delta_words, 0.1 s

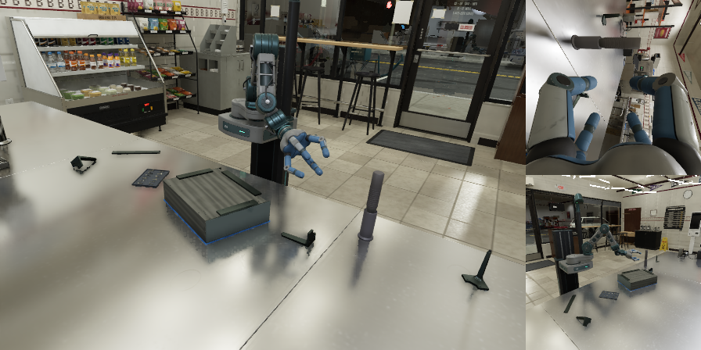R 180 408 1008, 44 27 -86, -53 -70 -48, 80, tips 0 -50 158, 49 0 158, 0 49 158, -49 0 158. Base. Camera 1358, 2 41 91, 100 -5 0

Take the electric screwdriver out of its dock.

R right 50 down 10 near 14 tipnear 5 cw 1 tipright 3 open 1t500500500i501500500m500500500r500500500
